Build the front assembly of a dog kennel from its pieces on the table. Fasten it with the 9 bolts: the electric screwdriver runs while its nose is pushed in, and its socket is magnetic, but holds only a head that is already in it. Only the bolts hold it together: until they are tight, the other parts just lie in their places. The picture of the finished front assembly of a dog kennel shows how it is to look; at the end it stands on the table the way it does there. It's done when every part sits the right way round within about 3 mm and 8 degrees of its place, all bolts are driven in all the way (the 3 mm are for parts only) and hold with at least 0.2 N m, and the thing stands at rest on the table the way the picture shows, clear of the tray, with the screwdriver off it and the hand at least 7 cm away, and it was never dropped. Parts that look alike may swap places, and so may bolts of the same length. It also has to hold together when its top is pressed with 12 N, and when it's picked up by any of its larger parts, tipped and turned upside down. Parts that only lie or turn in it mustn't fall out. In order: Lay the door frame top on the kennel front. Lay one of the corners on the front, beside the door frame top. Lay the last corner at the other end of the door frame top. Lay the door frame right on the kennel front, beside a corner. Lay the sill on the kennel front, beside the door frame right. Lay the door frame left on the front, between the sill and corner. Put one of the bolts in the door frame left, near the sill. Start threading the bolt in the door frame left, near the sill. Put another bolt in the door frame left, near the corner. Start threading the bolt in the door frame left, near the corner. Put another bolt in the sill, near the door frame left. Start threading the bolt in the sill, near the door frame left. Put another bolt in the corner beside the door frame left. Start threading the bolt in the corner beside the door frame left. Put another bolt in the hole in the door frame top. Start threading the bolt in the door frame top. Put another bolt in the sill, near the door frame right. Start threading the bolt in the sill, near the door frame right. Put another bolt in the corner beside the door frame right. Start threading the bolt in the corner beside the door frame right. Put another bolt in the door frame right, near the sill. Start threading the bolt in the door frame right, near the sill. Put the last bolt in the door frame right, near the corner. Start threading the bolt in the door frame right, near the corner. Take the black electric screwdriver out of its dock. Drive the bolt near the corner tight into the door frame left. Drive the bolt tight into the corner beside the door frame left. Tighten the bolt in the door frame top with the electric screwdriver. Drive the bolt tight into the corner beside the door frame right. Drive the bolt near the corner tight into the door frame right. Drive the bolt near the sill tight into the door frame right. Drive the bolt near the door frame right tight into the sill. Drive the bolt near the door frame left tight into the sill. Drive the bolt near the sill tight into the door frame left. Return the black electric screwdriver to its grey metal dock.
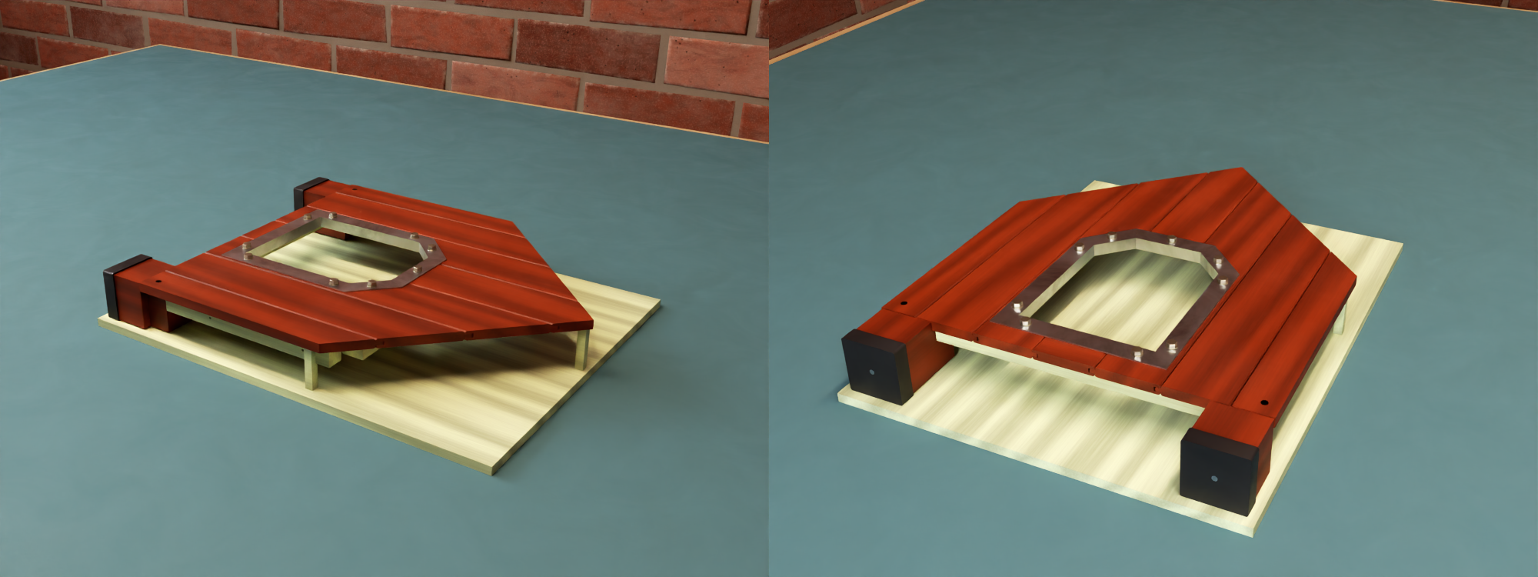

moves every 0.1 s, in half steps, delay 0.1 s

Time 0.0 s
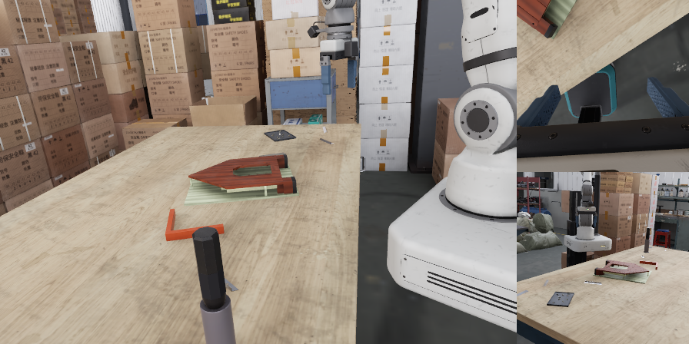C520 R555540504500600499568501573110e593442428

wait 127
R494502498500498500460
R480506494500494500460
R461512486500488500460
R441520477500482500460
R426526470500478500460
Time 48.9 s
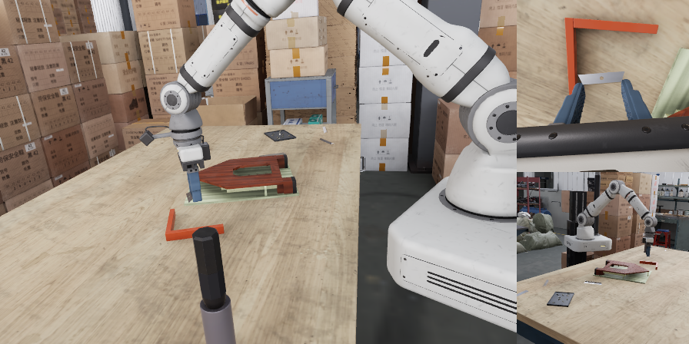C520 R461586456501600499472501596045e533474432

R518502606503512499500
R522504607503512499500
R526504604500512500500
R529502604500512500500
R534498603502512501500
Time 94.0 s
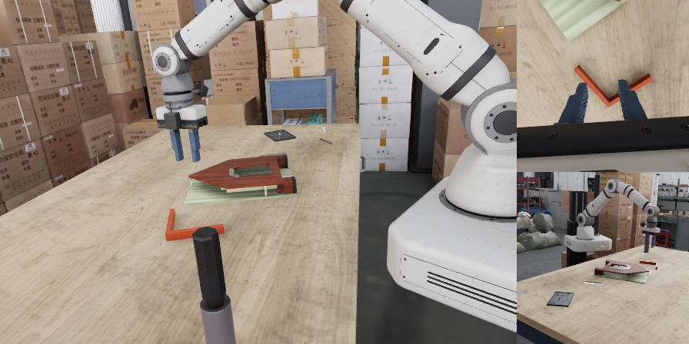C520 R454567458500600500593500462038e534472429

R465502394499482502500
R472500392500482500500
R477498391500482500500
R484500392500482500500
R487500395498482499500
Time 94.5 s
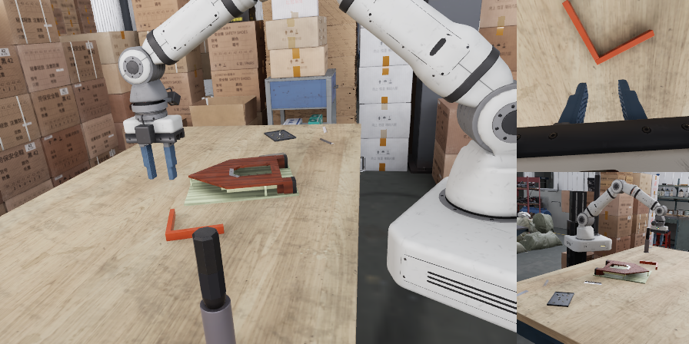C520 R447568429500600500598500478038e531471416

R488502396498482499500
R491502395499480502500
R497500394499480502500
R501498392500482500500
R503500391500482500500
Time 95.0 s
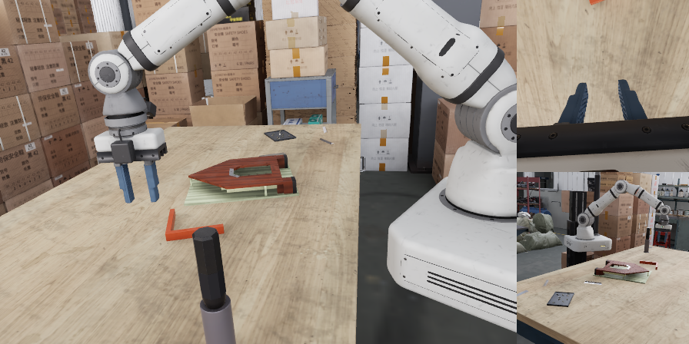C520 R445568404500600500600500494038e530472406

R506500391500482500500
R511498391498482499500
R515498392498482499500
R518496394500482500500
R523496395499482502500
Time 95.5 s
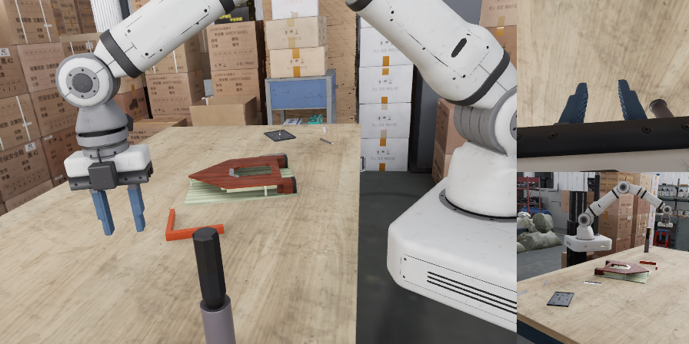C520 R448568375501600500599499511038e531472392

R526498397497482501500
R531502398498482499500
R536502397500482500500
R539502396500482500500
R541500400500482500500
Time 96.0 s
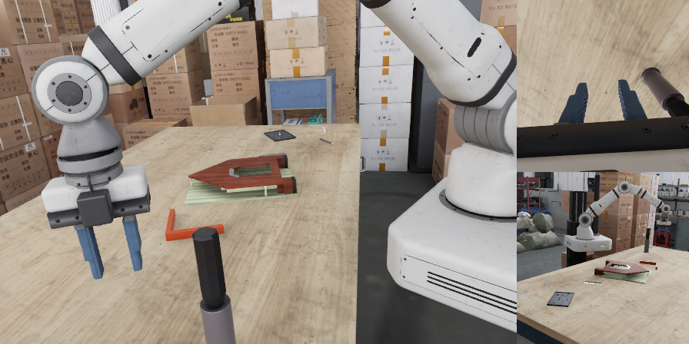C520 R456568348500600500596500527038e534472379

R543502401500482500500
R547500402498482499500
R551498404498482499500
R554498409500482500500
R558500411500482500500
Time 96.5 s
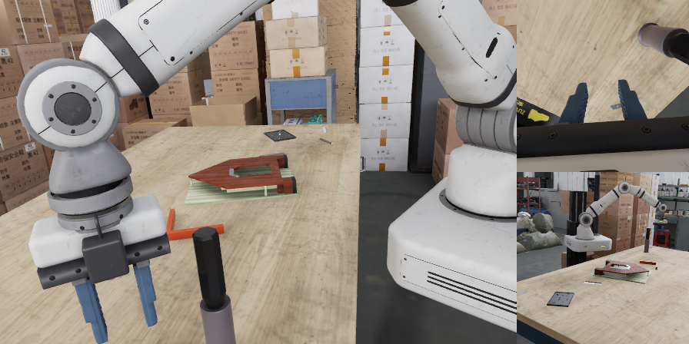C520 R468568322500600500590500543038e540472367

R561500413498482499500
R560504418498482499500
R557510423500484500500
R551522435500486500500
R537536455498490499500
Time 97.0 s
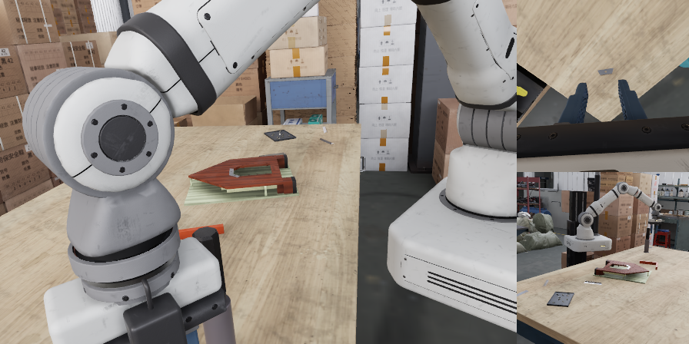C520 R484570298500600500582500558038e547474354

R524552475498494499500
R511566488
R504572493500498500500
R501570498
R499558502
